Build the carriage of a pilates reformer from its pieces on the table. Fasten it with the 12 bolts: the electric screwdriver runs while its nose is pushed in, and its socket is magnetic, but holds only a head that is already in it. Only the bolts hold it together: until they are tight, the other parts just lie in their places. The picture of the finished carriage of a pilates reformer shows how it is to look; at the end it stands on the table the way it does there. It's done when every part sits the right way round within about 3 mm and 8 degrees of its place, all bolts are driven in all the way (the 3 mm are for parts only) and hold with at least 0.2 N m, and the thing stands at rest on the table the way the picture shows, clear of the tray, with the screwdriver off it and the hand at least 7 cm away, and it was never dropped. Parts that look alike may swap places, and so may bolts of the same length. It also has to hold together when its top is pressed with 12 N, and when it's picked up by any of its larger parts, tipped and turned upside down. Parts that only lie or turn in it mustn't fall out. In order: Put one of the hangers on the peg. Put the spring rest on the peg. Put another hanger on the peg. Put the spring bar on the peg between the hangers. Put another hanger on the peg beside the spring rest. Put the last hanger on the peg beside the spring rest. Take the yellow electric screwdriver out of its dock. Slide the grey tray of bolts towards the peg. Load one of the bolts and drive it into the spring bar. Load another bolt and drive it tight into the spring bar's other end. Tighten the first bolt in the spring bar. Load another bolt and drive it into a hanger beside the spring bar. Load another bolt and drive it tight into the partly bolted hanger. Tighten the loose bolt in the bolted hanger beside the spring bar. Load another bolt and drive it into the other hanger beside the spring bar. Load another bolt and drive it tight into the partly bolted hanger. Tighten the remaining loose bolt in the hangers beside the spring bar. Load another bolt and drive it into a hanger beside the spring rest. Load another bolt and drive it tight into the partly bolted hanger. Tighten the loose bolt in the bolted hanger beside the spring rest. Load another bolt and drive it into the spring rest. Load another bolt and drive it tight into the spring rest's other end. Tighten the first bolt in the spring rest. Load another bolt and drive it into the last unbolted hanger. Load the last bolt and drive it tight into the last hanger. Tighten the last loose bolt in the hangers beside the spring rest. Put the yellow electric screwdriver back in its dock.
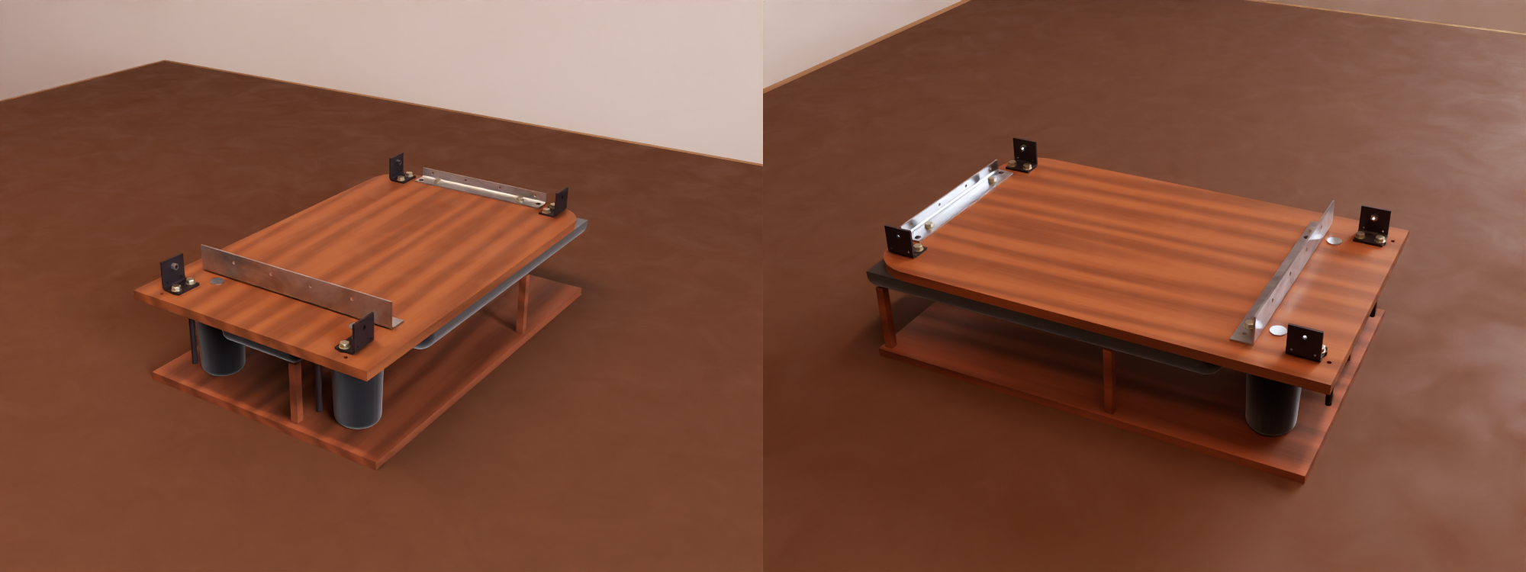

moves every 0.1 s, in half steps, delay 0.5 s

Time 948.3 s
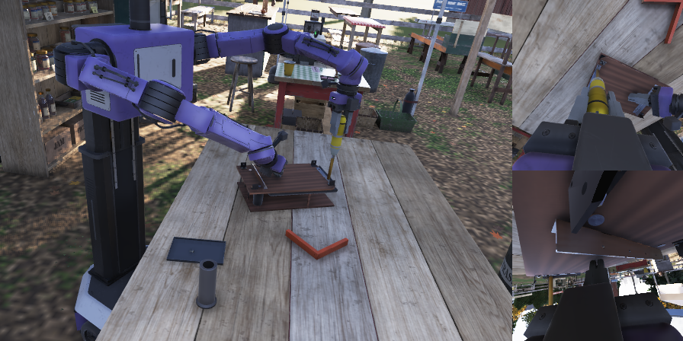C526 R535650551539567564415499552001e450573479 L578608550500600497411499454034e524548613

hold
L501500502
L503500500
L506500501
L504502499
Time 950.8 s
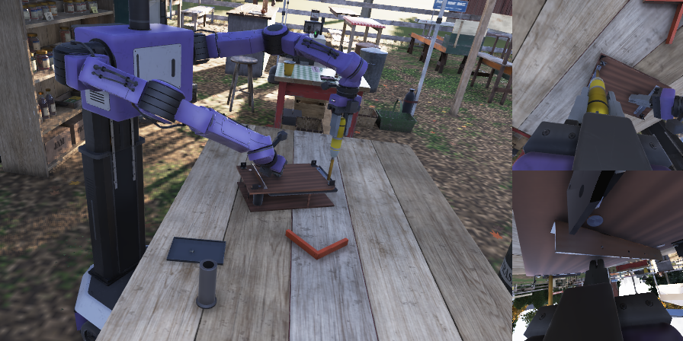C526 R535650551539567563415499552001e450573480 L578610550500600497412499453034e524549613

hold
hold
hold
hold
hold
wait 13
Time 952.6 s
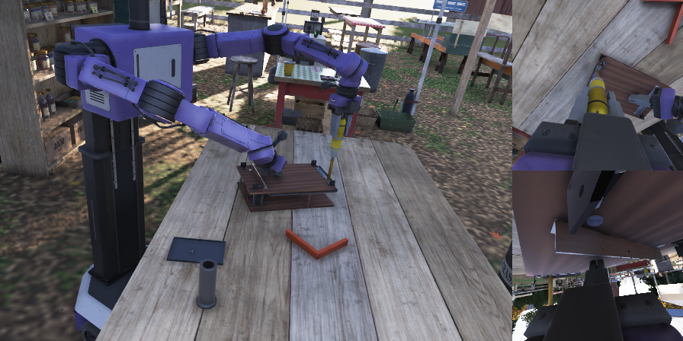C526 R535650551539567563415499552001e450573480 L578610550500600497411499453034e524549613

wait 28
L502508499
L502502499
L500494500
L500486500
L500478500
L494460505498500501500
L484450512494500502500
L461462532484500509500
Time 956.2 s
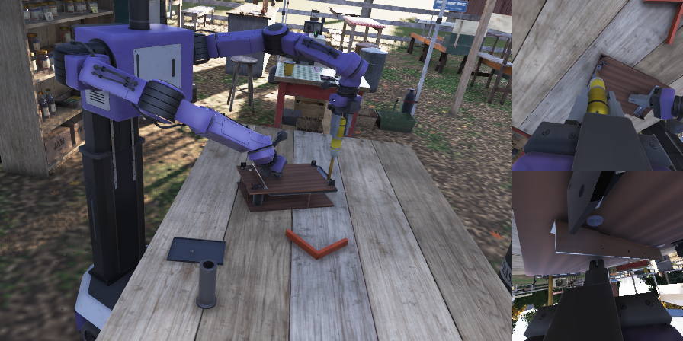C526 R535650551539567563415499552001e450573480 L578609550500600497411499454034e524548613

L440482550474500515500e492506616
L422498563466500521500
L416500571464500522500
L413498570464500525500
L414498569465500524500
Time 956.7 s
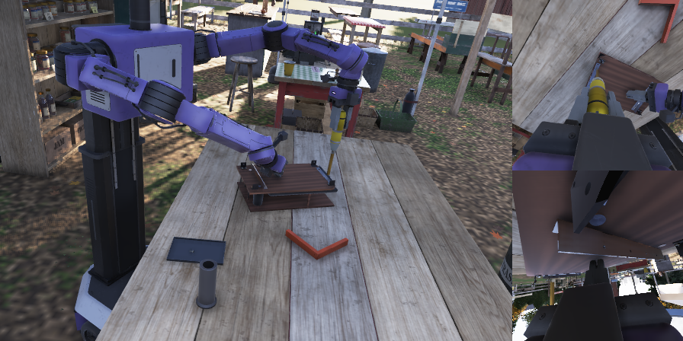C526 R535650551539567564415499552001e450573479 L577603551499600495411497454034e523546615

L421502562465500524500
L430508553468500521500
L448518531478500514500
L466526508
L484526495
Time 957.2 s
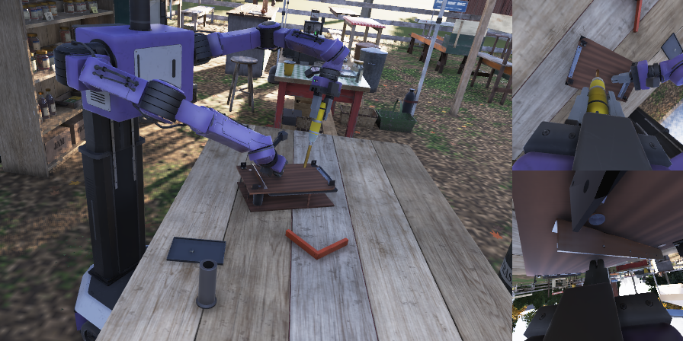C526 R535650551539567563415499552001e450573479 L560602565485594470414473457034e518549644

L491520492
L495512494498500501500
L495510496
R500500500
hold
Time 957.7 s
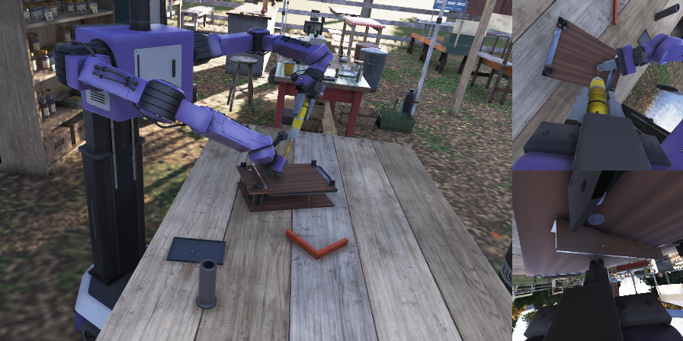C526 R535650551539567563415499552001e450573479 L548605573476586454418457463034e509557662

hold
hold
hold
hold
hold
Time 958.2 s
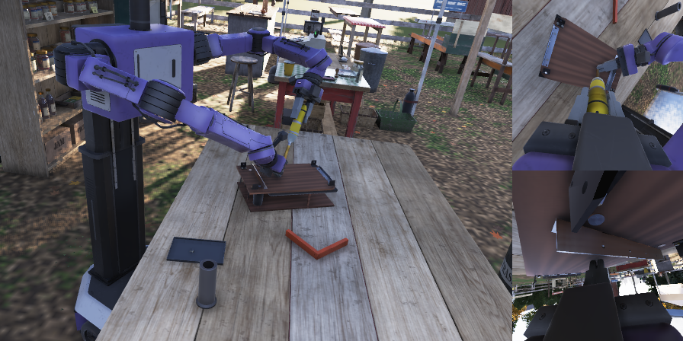C526 R535650551539567563415499552001e450573479 L547608572475585454418456464034e509558662

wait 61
L500500497
L499498496
L501498494
L501498494
L499502496
L496506495
L496510495
L496510495
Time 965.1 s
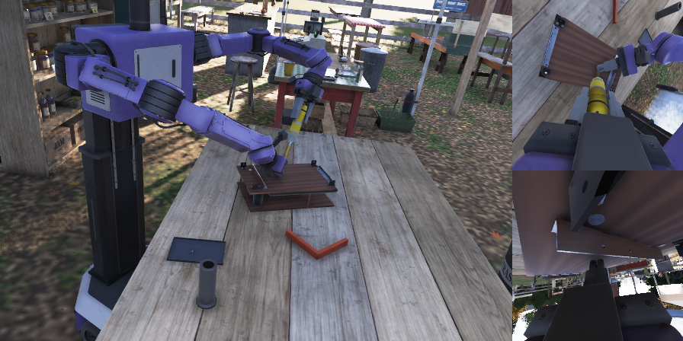C526 R535650551538567563415499552001e450573480 L547608572475585454418456463034e509558662

hold
hold
R500498500 L499502498
R500496500 L500498503
R501494502 L500496503
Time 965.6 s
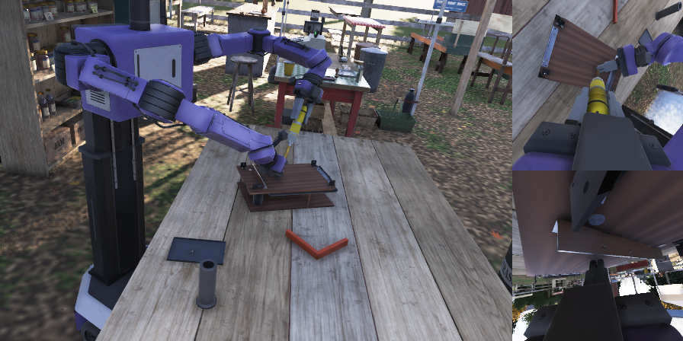C526 R535650551539567563415499553001e450573480 L547608571475585454418456464034e510557661

R501494502
hold
hold
hold
hold
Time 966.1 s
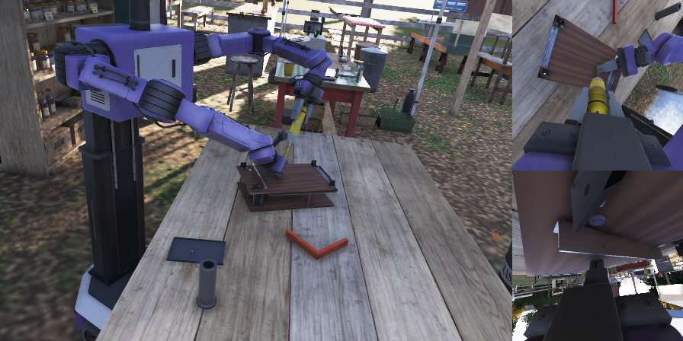C526 R535650551538567563415499552001e450573479 L547609571475585454418456464034e510558661

hold
hold
hold
hold
hold
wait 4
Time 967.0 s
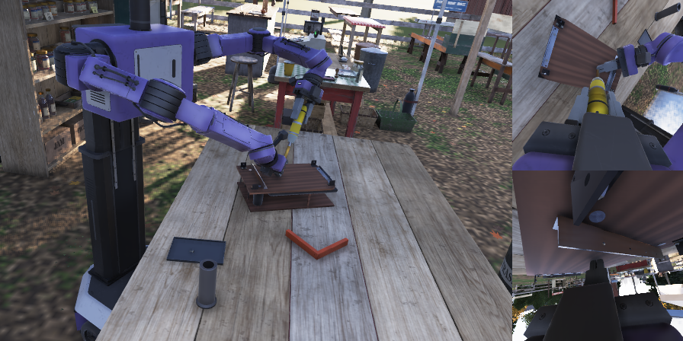C526 R535650551538567563415499552001e450572480 L547608571475585454418456464034e509558662

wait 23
R500500500500500500514
hold
hold
R497500500
L500496500
R496496498 L501492502
R496492495 L504486505
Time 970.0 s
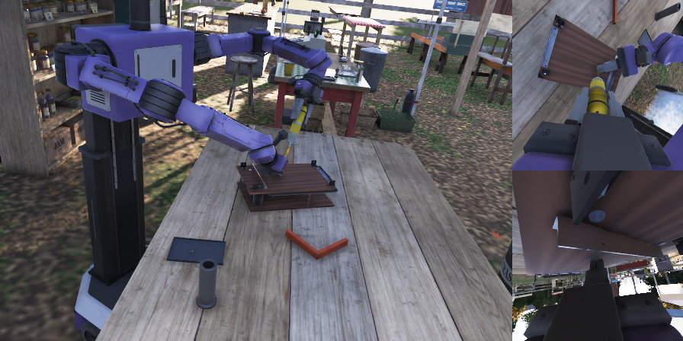C526 R535650551539567563415499552003e450573479 L547609571475585454418456464034e509558662

R490480487 L506476511
R486468478e486478471 L511466514
R479458468499496498500 L524460515506500495500
R477456462496490498503 L536458511516500491500
R468464451489480496500 L548462507526500485500e526474461
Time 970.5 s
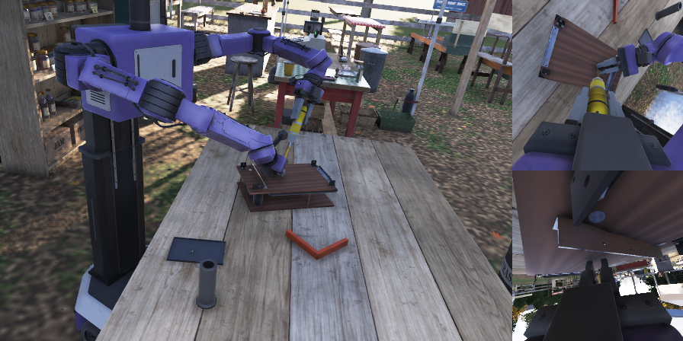C526 R535650551538567563415499552014e450572479 L547608571475585454418456464034e509558661

R460480440484470495500 L556470505531500482500
R454490432481462494496 L562480506534500479500
R450496430480460493495 L564486505536500478500
R448496431480460493500e468490464 L564494505536500478500
R448496431480460493500 L561502504536500478500e524476439
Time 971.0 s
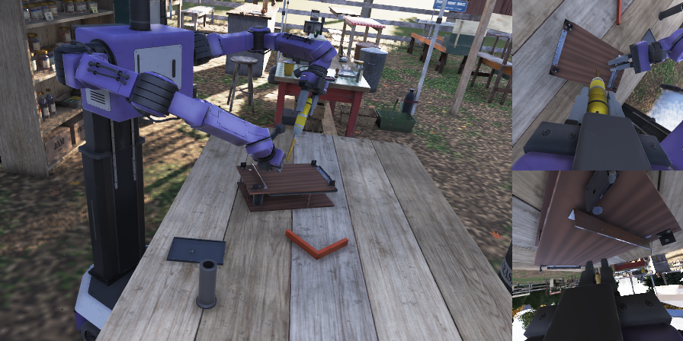C526 R532642545537568563413501550017e447567473 L552601574478589459416461461034e510556660

R450498433478460494500e470490470 L548518504530498483500
R452496433478460494500 L534528502520500487500
R450504433478460494500 L515538504511500492500
R451502432478460494503 L506530501
R452504429477460492500 L501520502502500499500
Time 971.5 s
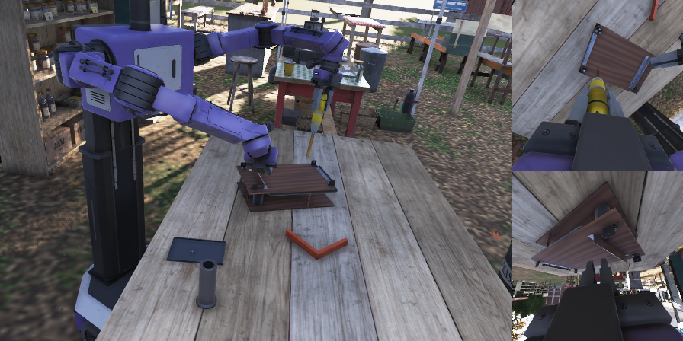C526 R521640531524575561403512523012e440563465 L566598576492599485412486454034e516549649

R450508430478460494495e473492478
R452512429480460493500
R452516429480460493500
R452518429478460494500
R453518428478460494500 L497496500
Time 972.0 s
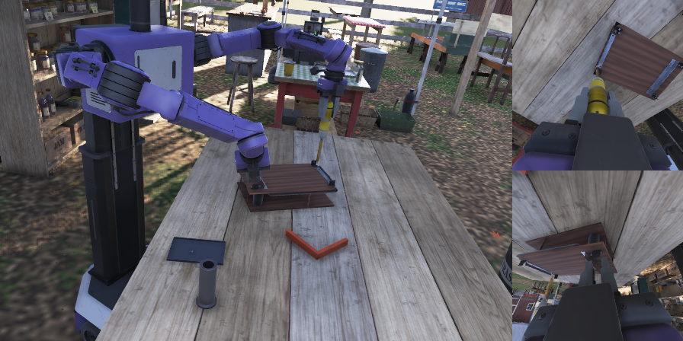C526 R511640516511584553402518491015e434559459 L572605576500600497412499453034e519549642

R453520430478460494500e471498482
R451524432478460491503
R452526433478460491500
R454526429478460494496
R455528426478462494500e467502482
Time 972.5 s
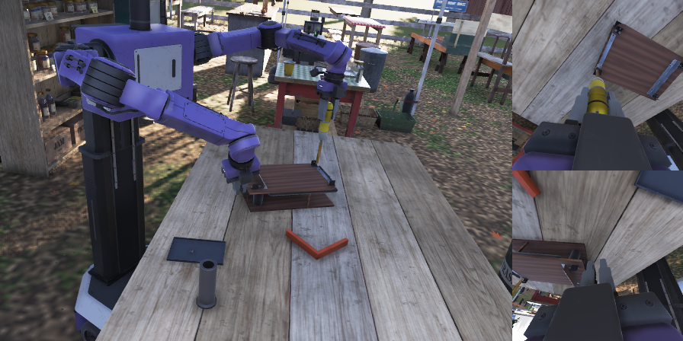C526 R500643500502591541411520460010e427557454 L572606576500600497412499453034e519549642

R455530426478462494500
R453536428480462493500
R458538427480460493500
R458538427480460493500e462512483
R460536427477462492500
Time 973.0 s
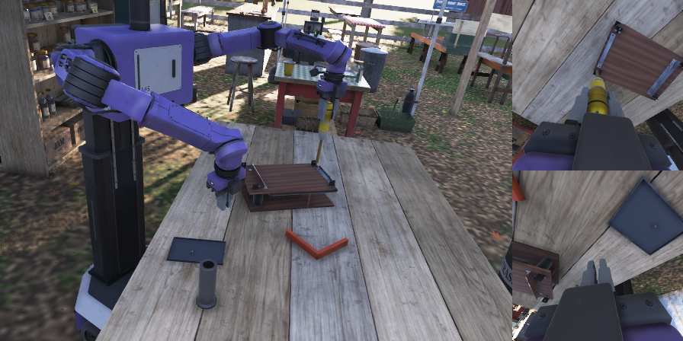C526 R490648484497597525429516432009e420556449 L572605576500600497412499453034e519549642

R466540441481468494500
R475544456486476495500
R484544475490486497500
R493538488496494498500e500522500
R498524497 Le500500500
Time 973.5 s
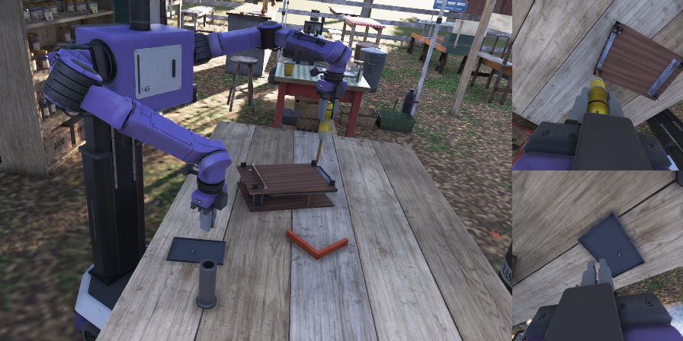C526 R481656468498600509454507412009e412558446 L572605576500600497412499453034e519549642

Re500512500
Le500490500
hold
hold
hold
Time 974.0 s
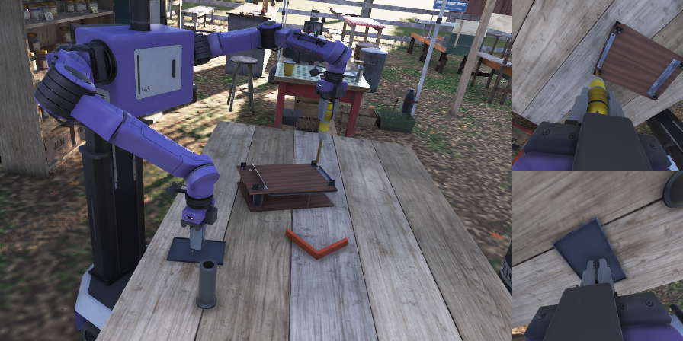C526 R476666460500600500467500406009e409561444 L572606576500600497412499453034e519549642

R500500500
hold
hold
hold
hold
